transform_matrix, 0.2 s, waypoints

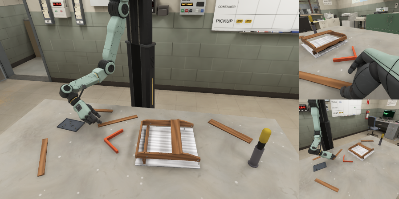R 521 220 56, -54 30 -78, 49 87 0, 28, tips 19 24 149, 20 89 150, 8 52 89, -14 48 80. Base. Camera 1011 1070 768, -64 -55 -53, -65 76 -1
matrix: -0.682 0.493 -0.540 0.521 0.388 0.870 0.304 0.220 0.620 -0.002 -0.785 0.056; gripper: 0.028; thumb: 0.019 0.024 0.149; index: 0.020 0.089 0.150; middle: 0.008 0.052 0.089; ring: -0.014 0.048 0.080
base: 0.000 0.000 0.000

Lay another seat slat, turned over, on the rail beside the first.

matrix: -0.741 0.485 -0.464 0.510 0.413 0.874 0.255 0.226 0.530 -0.003 -0.848 0.068; thumb: 0.020 0.024 0.149; index: 0.020 0.088 0.150; middle: 0.008 0.053 0.089
